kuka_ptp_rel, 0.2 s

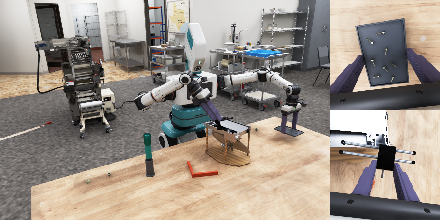R joints 99 48 -67 87 -79 85 -50, 567 -185 273, 36 45 -82, 92 -5 38, 38. L joints 110 50 -118 71 -74 83 22, 545 402 60, 0 1 -100, 9 -100 -1, 96. Torso joints 227. Base. Camera 1533 -942 768, -85 41 -34, 45 89 -5

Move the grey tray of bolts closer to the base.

R: PTP_REL {A1 1.30, A2 -10.21, A3 -2.25, A4 -15.18, A5 5.10, A6 10.91, A7 -6.64}
R: GRIP(27.7)
L: PTP_REL {A1 0.88, A2 0.33, A3 0.52, A4 5.95, A5 -0.71, A6 -0.36, A7 3.54}
L: GRIP(85.7)
